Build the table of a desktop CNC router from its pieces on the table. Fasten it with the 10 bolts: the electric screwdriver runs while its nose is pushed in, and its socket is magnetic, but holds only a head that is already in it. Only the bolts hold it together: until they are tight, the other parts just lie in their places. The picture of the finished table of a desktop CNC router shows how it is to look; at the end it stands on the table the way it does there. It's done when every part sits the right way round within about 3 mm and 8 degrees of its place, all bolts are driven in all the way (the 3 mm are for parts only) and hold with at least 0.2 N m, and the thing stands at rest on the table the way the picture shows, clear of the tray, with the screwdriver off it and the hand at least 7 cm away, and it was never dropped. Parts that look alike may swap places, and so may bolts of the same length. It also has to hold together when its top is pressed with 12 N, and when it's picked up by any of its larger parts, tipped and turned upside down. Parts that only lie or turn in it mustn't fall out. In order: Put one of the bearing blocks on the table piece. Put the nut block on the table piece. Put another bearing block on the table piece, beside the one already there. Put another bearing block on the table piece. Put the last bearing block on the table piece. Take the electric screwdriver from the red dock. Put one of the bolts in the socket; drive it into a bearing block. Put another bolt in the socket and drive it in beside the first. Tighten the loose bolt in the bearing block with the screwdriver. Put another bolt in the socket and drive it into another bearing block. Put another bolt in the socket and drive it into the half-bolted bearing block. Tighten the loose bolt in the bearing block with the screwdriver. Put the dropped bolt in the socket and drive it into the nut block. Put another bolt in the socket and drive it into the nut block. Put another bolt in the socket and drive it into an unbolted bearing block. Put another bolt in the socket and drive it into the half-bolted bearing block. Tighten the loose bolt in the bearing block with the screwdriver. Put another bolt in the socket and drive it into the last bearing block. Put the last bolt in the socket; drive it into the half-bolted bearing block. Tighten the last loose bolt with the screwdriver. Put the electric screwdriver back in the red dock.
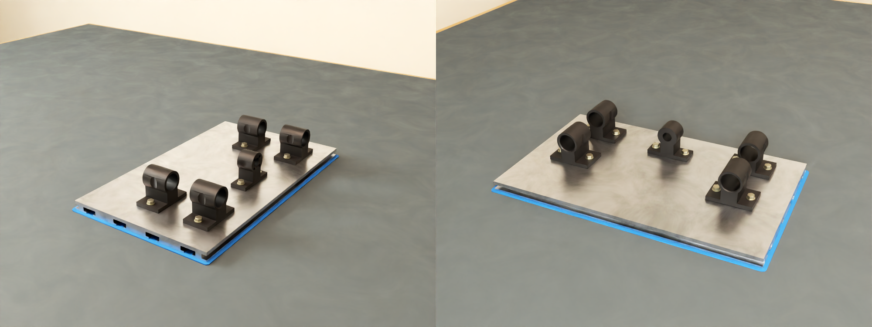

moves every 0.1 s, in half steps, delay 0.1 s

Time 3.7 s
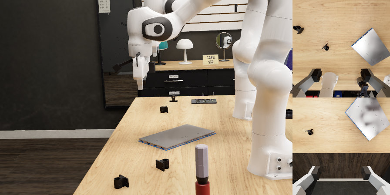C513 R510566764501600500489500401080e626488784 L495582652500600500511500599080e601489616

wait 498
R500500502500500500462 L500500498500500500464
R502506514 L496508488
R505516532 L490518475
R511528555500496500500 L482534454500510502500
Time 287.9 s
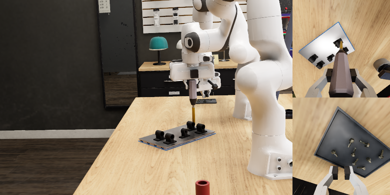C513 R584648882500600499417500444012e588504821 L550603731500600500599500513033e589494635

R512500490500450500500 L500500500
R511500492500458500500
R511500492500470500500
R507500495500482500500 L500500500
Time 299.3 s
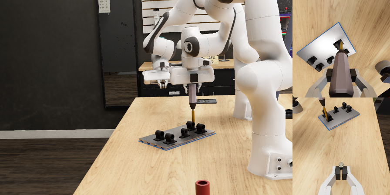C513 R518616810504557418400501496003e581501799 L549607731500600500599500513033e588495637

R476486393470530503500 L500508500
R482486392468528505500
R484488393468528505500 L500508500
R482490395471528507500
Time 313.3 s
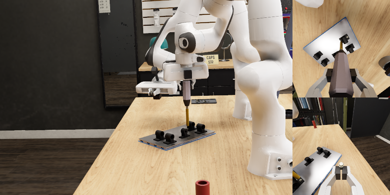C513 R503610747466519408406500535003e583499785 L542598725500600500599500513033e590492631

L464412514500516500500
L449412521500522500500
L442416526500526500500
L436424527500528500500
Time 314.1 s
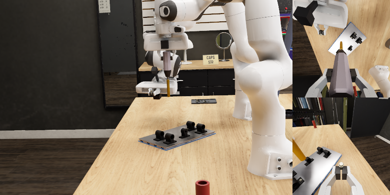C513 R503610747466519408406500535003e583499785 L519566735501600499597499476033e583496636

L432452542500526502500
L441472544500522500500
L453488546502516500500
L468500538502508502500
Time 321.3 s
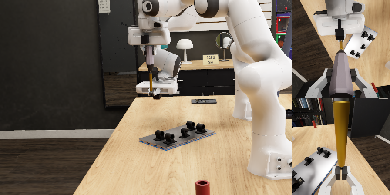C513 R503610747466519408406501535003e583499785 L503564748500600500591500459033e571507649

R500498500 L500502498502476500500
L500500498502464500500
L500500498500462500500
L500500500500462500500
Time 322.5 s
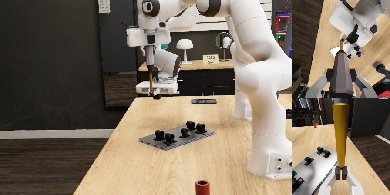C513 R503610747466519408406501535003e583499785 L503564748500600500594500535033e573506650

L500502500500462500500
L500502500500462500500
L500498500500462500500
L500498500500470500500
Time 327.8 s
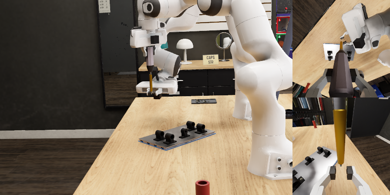C513 R504610750466519408406500535021e584498787 L502565745500600500574500567033e574504648

R524498593504498499500 L506520416500522500500
R523504604513494496500 L517530408500530500500
R522510608521490492500 L529538408500536498500
R521514610527488491500 L536542413500538498500
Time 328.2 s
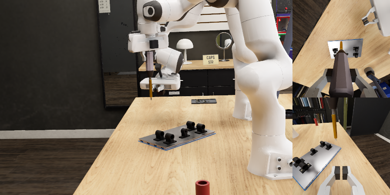C513 R508610766468523408406500533004e586497791 L503569730500600501583500556033e579498638

R521516612533486490500 L537544417500536500500
R521514610537486490500 L537550419500536500500
R521516610537486492500 L534558425498534500500
R524518609537484494500 L528570438498530498500
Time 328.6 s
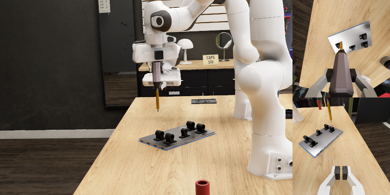C513 R514613792480548414403500523004e590496797 L511581709500600501596500527033e588491624

R530518608537484494500e503500506 L519574456498524498500
R536516607537486494500 L508572474
R544518604537486494500 L502560489500502500500
R549518601538486496500 L500542498500500500500
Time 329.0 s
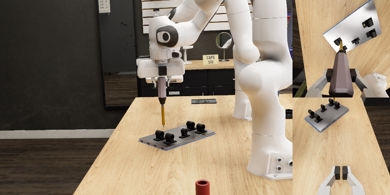C513 R521617815491569428401500513004e591495798 L514597702500600500599500513033e587491625

R555518596538484498500 L498524500
R562518591538484498500 L500510500
R569518586538486498500 L500502500
R574516581538486500500
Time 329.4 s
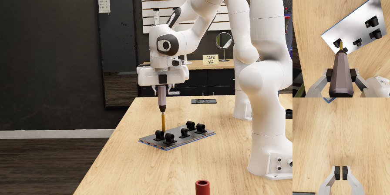C513 R532620832498583445400500503004e595494800 L514602701500600500599500513033e586492626

R580518578539484502500
R582520576539484502500
R583524571537486502500
R582532567537486504500
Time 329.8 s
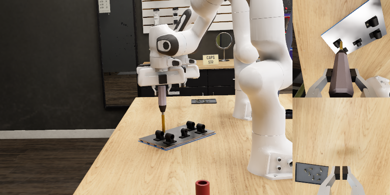C513 R551624851502596472400500491004e605491802 L514602701500600500599500513033e585492626

R577544562535486504500 L500498500
R566560554531488505500
R552572544525490504500
R531574527516494501500
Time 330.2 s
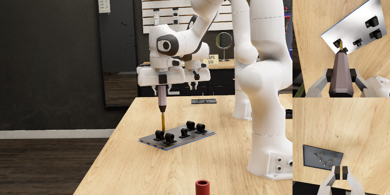C513 R566635863500600494402499482004e597494805 L514602701500600500599500513033e586492626

R514568510
R504554501
R502536500
R500516500
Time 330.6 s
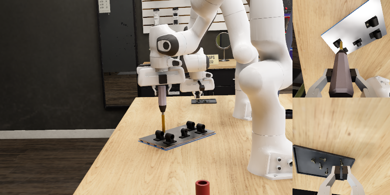C513 R569647865500600499402500480004e586501812 L514602701500600500599500513033e586492626

hold
R500500500
hold
hold
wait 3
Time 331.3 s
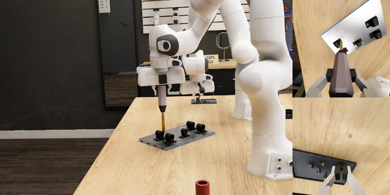C513 R569648865500600499402500480004e585502812 L514602701500600500599500513033e585492626

hold
hold
hold
hold
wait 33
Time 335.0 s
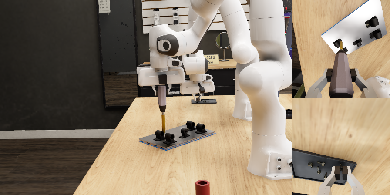C513 R569648865500600499402500480004e585502812 L514602701500600500599500513033e585492626

hold
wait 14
R500504500 L498500498
R500510500500498500500 L495502497
R500512500 L493504497
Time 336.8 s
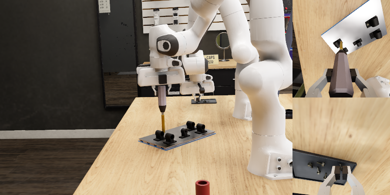C513 R569649865500600499402500480004e585502812 L514602701500600500599500513033e585492626

R500510498 L496504499
R500508500
R498506502 L500500500
R499502504 L500500500
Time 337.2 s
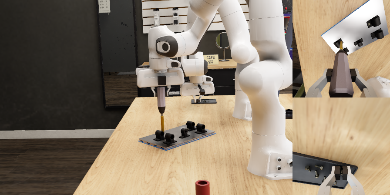C513 R568651865500600499402500479004e583504814 L513603701500600500599500513033e585492627

R497500507
R497500509 L502500500
R500500510 L502500500
R502500510 L500500500
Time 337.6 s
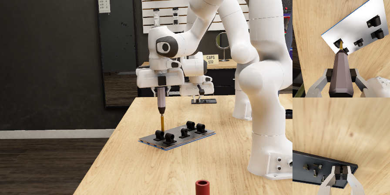C513 R568651867500600499402500479004e583504815 L513603701500600500599500513033e585492627

R501500508 L500500500
R501500508 L500502500
R501500508
R503498504
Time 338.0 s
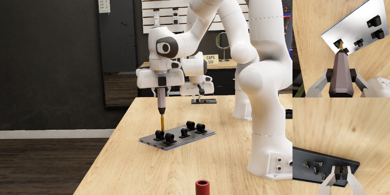C513 R568651869500600499402500479004e583505815 L513604701500600500599500513033e584493627

R502498500
R500498498
hold
hold
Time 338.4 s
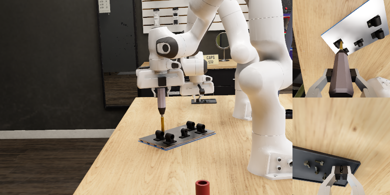C513 R569651869500600499402500479004e583504815 L513604701500600500599500513033e584493627

hold
hold
hold
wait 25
R500500500502508500508 L500500500
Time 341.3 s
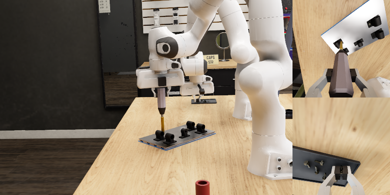C513 R569651868500600499402500479004e583504815 L513604701500600500599500513033e584493627

R500500498502526500500 L498502500
R500500498500528500500 L500504500
R498500500500516500500 L500502500
R498502500 L500502500
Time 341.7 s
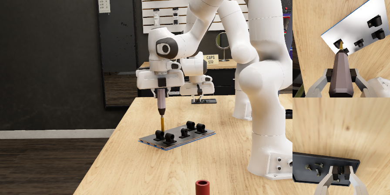C513 R569651868500600500400500495012e582505814 L513605701500600500599500513033e584493628

R500504498
R500504500 L500500500
R500504500
R500504502 L500500500
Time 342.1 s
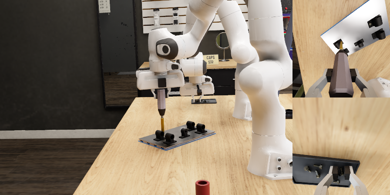C513 R568652868500600500400500494012e582505815 L513605701500600500599500513033e584493628

hold
L500500500
L500502500
hold
hold
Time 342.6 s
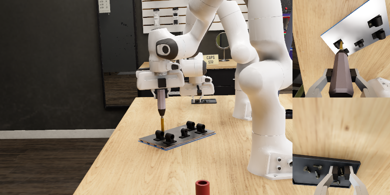C513 R568652868500600500400500495012e581505815 L513605701500600500599500513033e584493628

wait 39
R500500500500500500488
L500506500
L500508500
L500508500
L500508500
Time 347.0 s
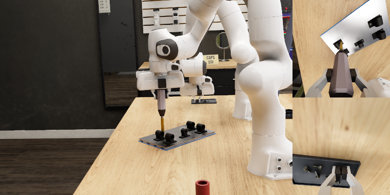C513 R568652868500600500400500494003e581505815 L513606701500600500599500513033e583493628

L502510500
R500498500
R500482500
R498460500500498500500 L500506500
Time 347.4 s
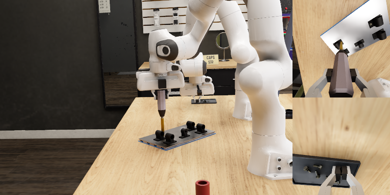C513 R569651868500600500400500494003e582505814 L513606701500600500599500513033e583493628

R491432497500492500500
R484416489500480500500
R465418475500462500500
R449432462498448500500 L500508500
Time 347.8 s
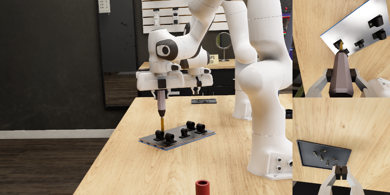C513 R565635866500600500402500479003e596495804 L513606701500600500599500513033e583493629

R436450454500440500500
R431462453500438500500
R431472449498436500500
R429476449498438500500
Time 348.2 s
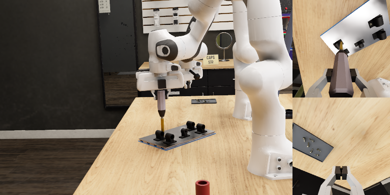C513 R552627858501600500418501443003e605491802 L513607701500600500599500513033e583493629

R426482447500438500500 L502498500
R428486447500438500500 L502486500
R432488445498438500500 L502466502
R433486440498438502500 L503444506
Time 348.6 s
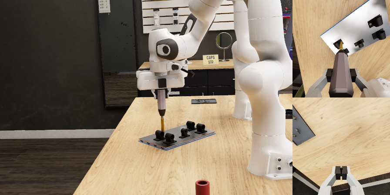C513 R537623847501600500453500412003e605491799 L513605701500600500599500513033e584493628

R436486436500438502500 L501420518500506500500
R442488433501438504500 L499410533500512500500
R448490430500440510500 L497406553500520500500
R452488431497444521500 L495412566500526500500
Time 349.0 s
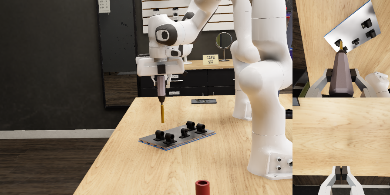C513 R523621831498600499503499400003e602491795 L514586707500600500600500505033e588491624

R459490438494452527500 L493426570500526500500
R467492449493460532500 L491434566500524500500
R476494453491464532500 L490440562500524500500
R479494457489468530500 L490446561502522500500
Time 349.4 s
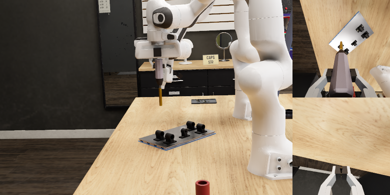C513 R516619820480598492532499405003e602491793 L512574720501600500599499488033e586493628

R481494459487470529500 L492452560502520500500
R481496457484468527500 L488454563500522500500e483520543
R480494451481466530500 L483454570500524502500
R481494444475462531500 L478460573500524502500
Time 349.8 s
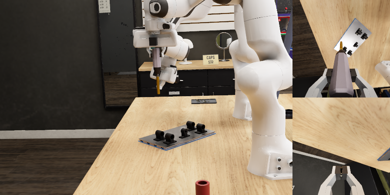C513 R511617809461588473557500418003e602491791 L510562735501600500595499469033e580498639

R482490440469458532500 L473476567500520500500
R482488440465458532500 L471490556500514500500
R483488438463458531500 L474500539
R485488438460456529500 L482502525502502502500
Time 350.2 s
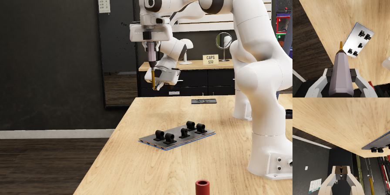C513 R507615796455568442579500439003e598492792 L504559747501600499591499459033e573506649

R489490437459456523500
R491488437457456519500
R491488435456454515500
R492490430457452511500e414546494 L500498500
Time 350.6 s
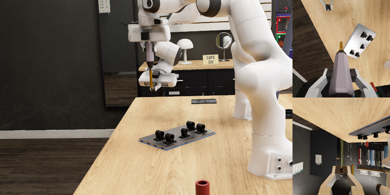C513 R504613784467544417593500463003e589495792 L503560748500600500591500459033e573507650

R493492422464446506500
R493492412474448502500
R496494403484460501500
R500496403492476499500
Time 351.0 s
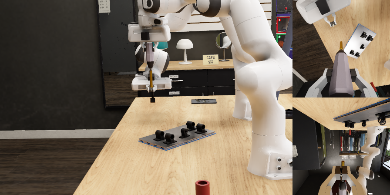C513 R502611764501522403600500502003e572506789 L503560748500600500591500459033e573507651

R502498413498490498500
R503498431
R504498451
R503500469
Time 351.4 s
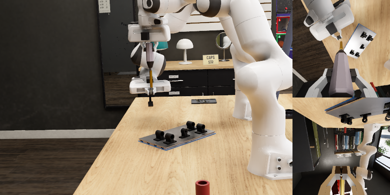C513 R502610749506521402600500506003e573506784 L503560748500600500591500459033e573507650

R502500486
hold
hold
hold
hold
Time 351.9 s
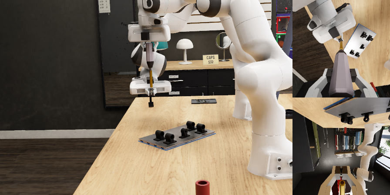C513 R503610747506521402600500506003e573505784 L503560748500600500591500459033e573507650

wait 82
L499502496
L497506494
L497508494
L497506496
